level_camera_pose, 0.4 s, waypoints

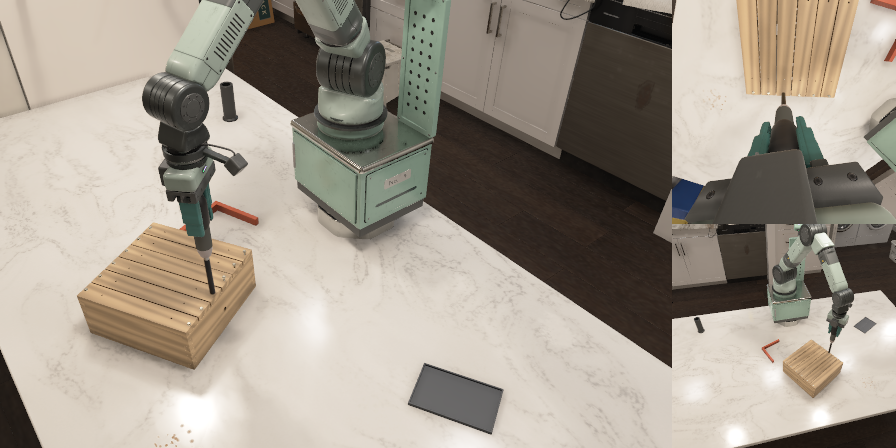R -232 636 811, 2 100 0, 16 0 99, 34. Camera 913, 0 62 78, 100 0 0
R442659453502600500516500599034

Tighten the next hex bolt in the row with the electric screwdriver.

R442660453501600500516500599000
